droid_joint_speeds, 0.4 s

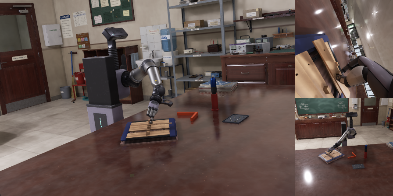R joints 39 126 24 59 -56 -27 67, -383 -629 73, -45 15 -88, -78 -55 31, 0, tips 13 31 104, 14 46 105, 5 38 53, -9 36 47. Torso joints 602. Base. Camera -1614 -1618 526, 76 62 -20, 61 -79 -11

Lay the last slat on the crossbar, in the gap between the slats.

[0.05, 0.00, -0.04, -0.03, 0.01, -0.01, -0.02, 1.00, 0.000, 0.000, 0.000, 0.000, 0.000, 0.000, 0.000, 0.000, 0.000, 0.000, 0.000, 0.000, 0.000, 0.000, 0.000, 0.000]
